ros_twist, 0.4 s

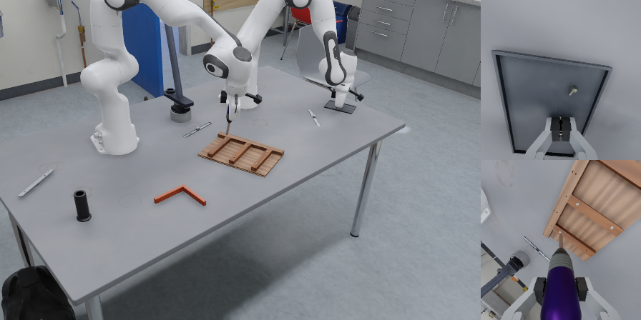R 393 -24 211, -33 16 -93, 72 -60 -36, 35. L 406 714 15, 0 0 -100, 49 -87 0, 2. Camera 1582 -1088 986, -61 58 -54, 67 74 4

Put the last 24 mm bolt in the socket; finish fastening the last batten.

right_twist: {linear: {x: -0.001, y: 0.000, z: 0.010}, angular: {x: 0.00, y: 0.00, z: 0.00}}
right_gripper: {position: 0.000}
left_twist: {linear: {x: 0.000, y: 0.000, z: 0.007}, angular: {x: 0.00, y: 0.00, z: 0.00}}
left_gripper: {position: 0.000}
